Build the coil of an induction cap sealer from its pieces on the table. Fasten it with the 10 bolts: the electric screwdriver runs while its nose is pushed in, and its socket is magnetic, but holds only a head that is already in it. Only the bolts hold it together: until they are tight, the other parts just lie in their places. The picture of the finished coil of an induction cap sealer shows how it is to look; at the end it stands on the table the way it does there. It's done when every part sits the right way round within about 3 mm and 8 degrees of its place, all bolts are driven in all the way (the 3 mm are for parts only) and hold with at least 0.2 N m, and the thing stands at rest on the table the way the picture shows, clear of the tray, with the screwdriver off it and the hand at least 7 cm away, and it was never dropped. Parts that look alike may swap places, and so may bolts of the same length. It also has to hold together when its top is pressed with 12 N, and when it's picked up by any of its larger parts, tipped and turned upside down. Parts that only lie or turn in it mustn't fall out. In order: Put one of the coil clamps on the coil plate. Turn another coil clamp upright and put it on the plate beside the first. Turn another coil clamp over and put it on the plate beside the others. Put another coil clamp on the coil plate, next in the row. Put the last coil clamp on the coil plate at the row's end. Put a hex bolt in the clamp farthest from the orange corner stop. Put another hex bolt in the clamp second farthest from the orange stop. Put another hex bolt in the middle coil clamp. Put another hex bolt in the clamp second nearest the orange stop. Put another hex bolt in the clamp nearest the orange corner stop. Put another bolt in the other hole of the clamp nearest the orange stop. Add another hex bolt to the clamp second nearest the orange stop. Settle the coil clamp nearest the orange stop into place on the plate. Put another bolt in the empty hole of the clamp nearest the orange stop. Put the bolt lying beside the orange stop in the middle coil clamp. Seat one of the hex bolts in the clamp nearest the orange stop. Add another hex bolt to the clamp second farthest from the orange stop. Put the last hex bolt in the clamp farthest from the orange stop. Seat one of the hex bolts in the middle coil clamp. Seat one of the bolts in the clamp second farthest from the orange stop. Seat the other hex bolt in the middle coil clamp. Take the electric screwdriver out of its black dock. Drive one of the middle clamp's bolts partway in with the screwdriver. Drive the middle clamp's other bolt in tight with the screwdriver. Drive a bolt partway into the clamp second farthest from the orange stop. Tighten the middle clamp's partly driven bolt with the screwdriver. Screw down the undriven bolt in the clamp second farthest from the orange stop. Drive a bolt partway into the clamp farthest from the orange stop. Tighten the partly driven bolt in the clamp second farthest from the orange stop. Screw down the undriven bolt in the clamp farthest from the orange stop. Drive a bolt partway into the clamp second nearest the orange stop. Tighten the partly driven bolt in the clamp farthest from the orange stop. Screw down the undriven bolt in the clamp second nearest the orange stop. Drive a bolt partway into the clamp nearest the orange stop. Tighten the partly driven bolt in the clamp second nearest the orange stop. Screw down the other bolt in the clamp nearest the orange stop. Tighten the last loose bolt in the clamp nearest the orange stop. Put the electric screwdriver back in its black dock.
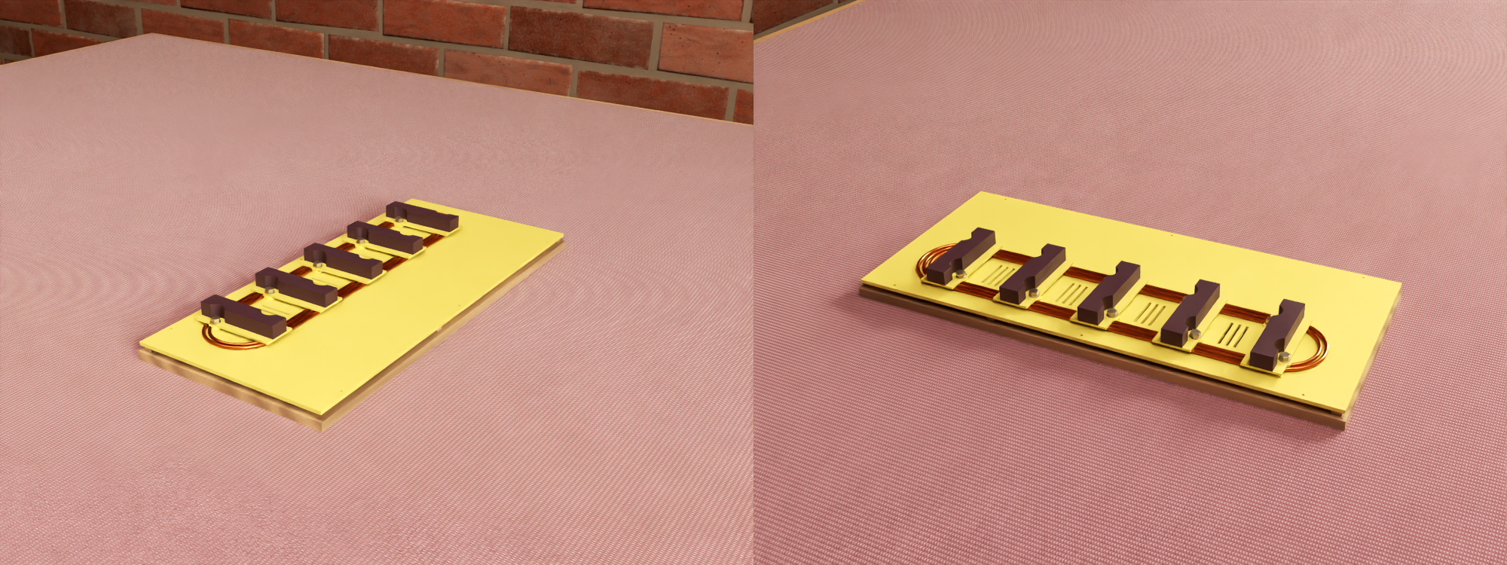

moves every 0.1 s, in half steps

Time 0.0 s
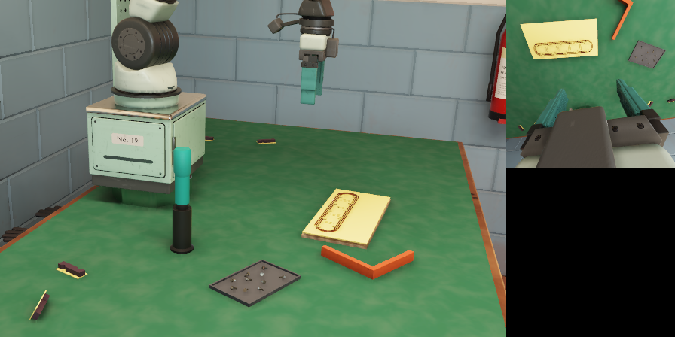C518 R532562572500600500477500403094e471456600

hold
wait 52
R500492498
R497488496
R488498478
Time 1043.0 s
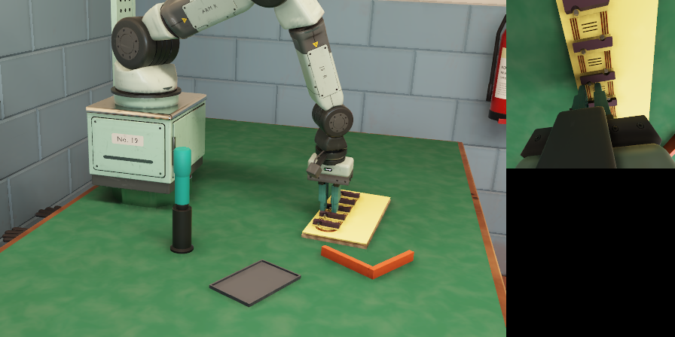C518 R549631592506599515594499466021e509501570

hold
hold
hold
hold
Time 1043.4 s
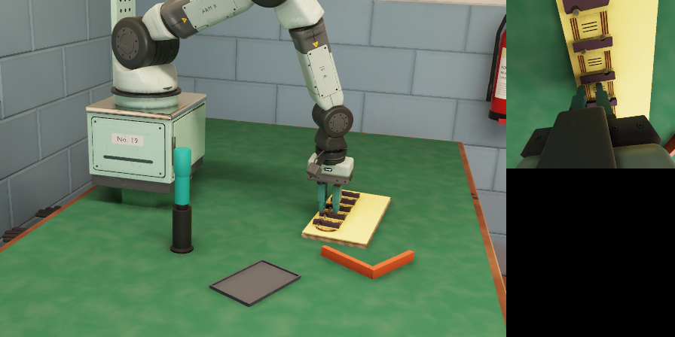C518 R549631592506599515594499466021e509501570

hold
hold
hold
hold
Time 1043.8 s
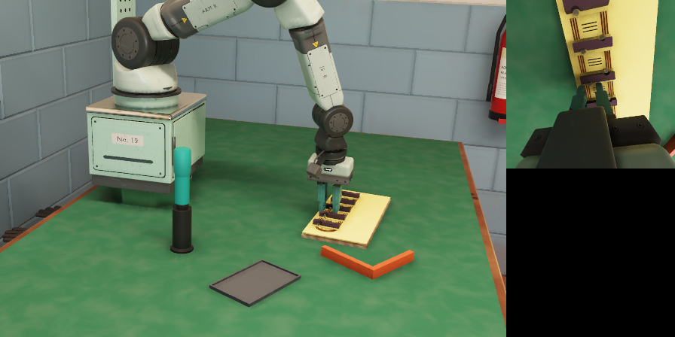C518 R549631592506599515594499466021e509501570

hold
hold
hold
hold
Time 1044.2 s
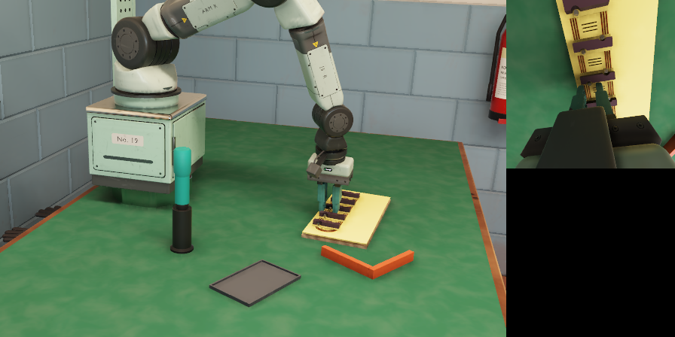C518 R549631592506599515594499466021e509501570

hold
hold
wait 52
R500496500
R500488500
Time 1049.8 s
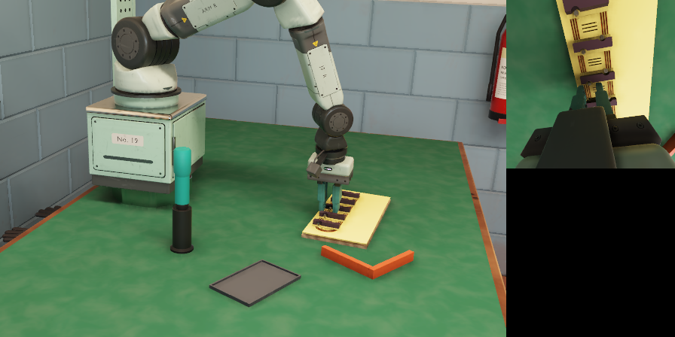C518 R549631591506599515594499466021e509501570

R500468498
R495440497
R490416492498502500504
R485406485498506502500
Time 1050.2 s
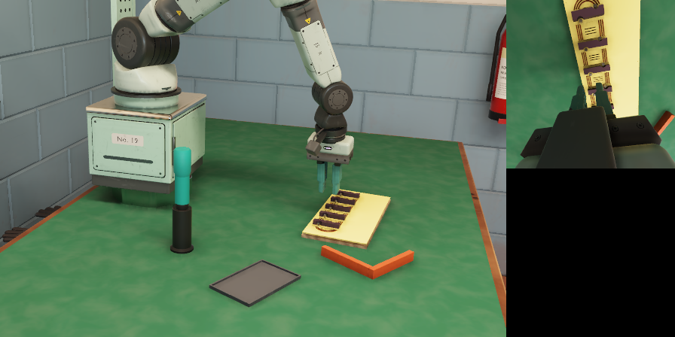C518 R547617590506599513594499465025e503492569

R476408478498510502512
R467412474498510502500
R457424467496510503509
R447432457496510503500
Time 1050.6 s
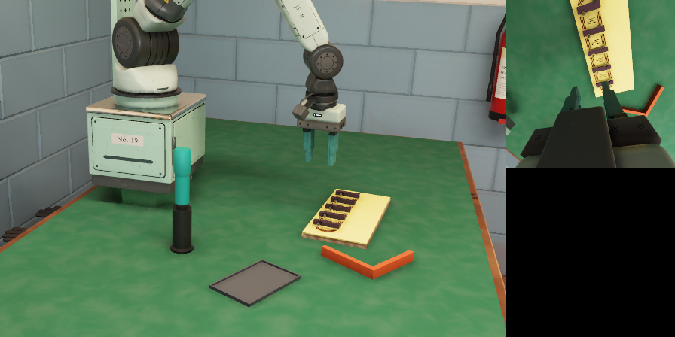C518 R540600585506599511591499458042e488477570

R440444452496512503508
R431458446496512503500
R427468445496510503508
R422470443498510502500
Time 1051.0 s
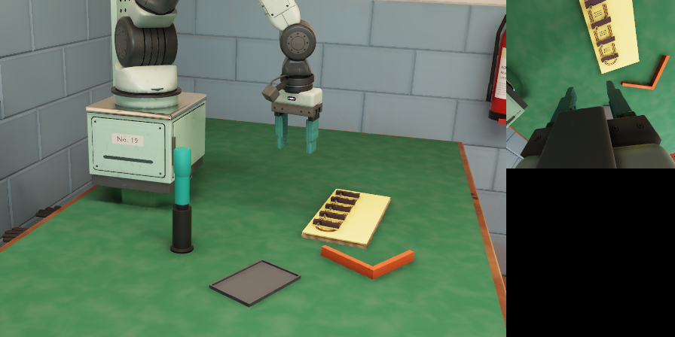C518 R524589572505600508587499450058e472467570

R423472445498510502504
R423476449496510503500
R419474450496512503500
R416470451497512505500
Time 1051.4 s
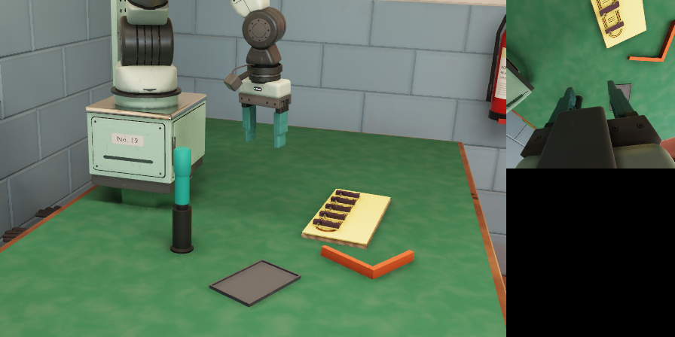C518 R506583561505600505582499443062e457461573

R416470453497510505500
R414472455496510503500
R413474459496512503500
R413472459497512505500
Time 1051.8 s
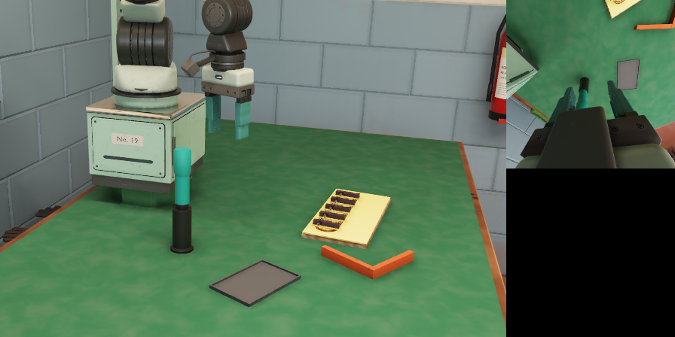C518 R487577551503600502577500436062e445456580

R413480457497510505500
R415492459496508503500
R426514465498506502500
R451542477498504502500
